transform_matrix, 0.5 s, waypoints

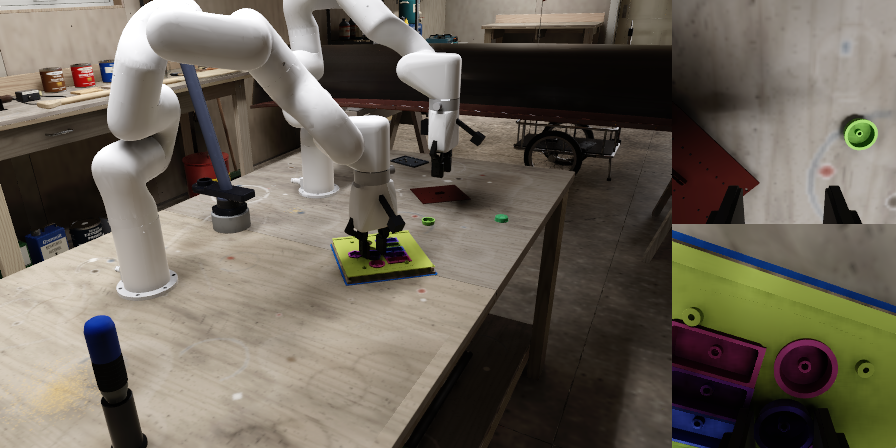R 436 -14 46, 0 -1 -100, -50 -86 0, 34. L 455 331 134, 0 0 -100, 0 -100 0, 46. Camera 950 -951 555, -50 77 -39, 85 53 -4
right matrix: 0.864 -0.504 0.005 0.436 -0.504 -0.864 -0.008 -0.014 0.008 0.004 -1.000 0.046; gripper: 0.034
left matrix: 1.000 0.002 -0.001 0.455 0.002 -1.000 -0.004 0.331 -0.001 0.004 -1.000 0.134; gripper: 0.046

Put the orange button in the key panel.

right matrix: 0.864 -0.504 0.005 0.436 -0.504 -0.864 -0.008 -0.014 0.008 0.004 -1.000 0.044; gripper: 0.049
left matrix: 1.000 0.000 -0.002 0.455 0.000 -1.000 -0.003 0.331 -0.002 0.003 -1.000 0.134
